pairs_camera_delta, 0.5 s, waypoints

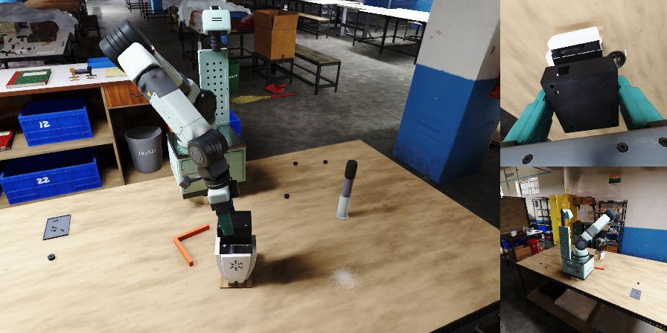R -57 145 897, 19 84 50, -2 -51 86, 75. Camera 797, 1 -86 -52

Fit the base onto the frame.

position x=+2 y=+7 z=+3 grip=-10
